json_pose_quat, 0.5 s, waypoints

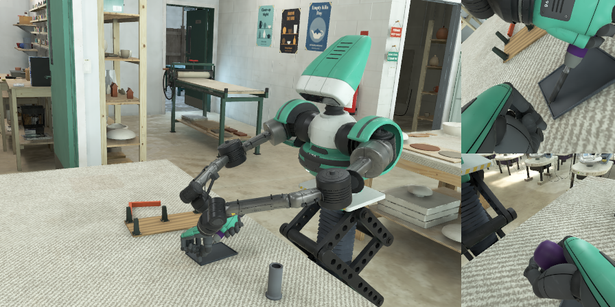R 416 -38 51, -55 -30 -78, -40 91 -7, 0, tips 36 63 103, 20 35 71, 5 36 68, -10 33 62, -23 32 59. L 608 72 36, 0 1 -100, -14 99 1, 0, tips 21 -44 81, 17 -48 125, 6 -43 74, -10 -40 66, -22 -39 60. Base. Camera 1137 1141 686, -49 -84 -25, -87 49 5
{"right": {"position": [0.416, -0.038, 0.051], "rotation": [0.319, 0.184, -0.924, 0.099], "gripper": 0.000, "thumb": [0.036, 0.063, 0.103], "index": [0.020, 0.035, 0.071], "middle": [0.005, 0.036, 0.068], "ring": [-0.010, 0.033, 0.062], "little": [-0.023, 0.032, 0.059]}, "left": {"position": [0.608, 0.072, 0.036], "rotation": [0.001, 0.071, -0.997, -0.005], "gripper": 0.000, "thumb": [0.021, -0.044, 0.081], "index": [0.017, -0.048, 0.125], "middle": [0.006, -0.043, 0.074], "ring": [-0.010, -0.040, 0.066], "little": [-0.022, -0.039, 0.060]}, "base": [0.000, 0.000, 0.000]}

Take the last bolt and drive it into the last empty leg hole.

{"right": {"rotation": [0.322, 0.185, -0.923, 0.099], "thumb": [0.034, 0.065, 0.102], "index": [0.022, 0.045, 0.055], "middle": [0.007, 0.045, 0.057], "ring": [-0.011, 0.045, 0.055], "little": [-0.022, 0.040, 0.051]}, "left": {"rotation": [0.000, 0.072, -0.997, -0.005], "index": [0.017, -0.049, 0.124]}}
